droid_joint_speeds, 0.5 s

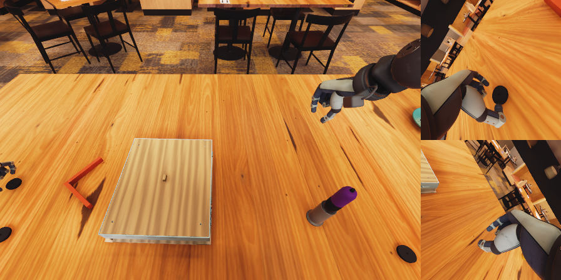R joints 154 57 57 111 69 -16 -49, 471 -267 262, 0 0 -100, 97 26 0, 14, tips 13 21 105, 12 58 106, 5 36 62, -8 34 55. L joints 140 90 37 60 54 -19 -114, 409 653 22, 0 0 -100, -100 0 0, 31, tips 13 -9 91, 13 -69 91, 5 -37 62, -8 -34 55. Torso joints 599. Base. Head 0 50. Camera 130 1 568, 64 0 -77, 0 -100 0

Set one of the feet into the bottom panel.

[0.00, 0.00, 0.00, 0.00, 0.00, 0.00, 0.00, 0.83, 0.000, 0.000, 0.000, 0.000, 0.000, 0.000, 0.000, 0.000, 0.000, 0.000, 0.000, 0.000, -0.13, -0.03, -0.13, 0.05, -0.25, -0.05, 0.14, 0.61, 0.000, 0.000, 0.000, 0.000, 0.000, 0.000, 0.000, 0.000, 0.000, 0.000, 0.000, 0.000, 0.000, 0.000, 0.000, 0.000, 0.00, 0.00]
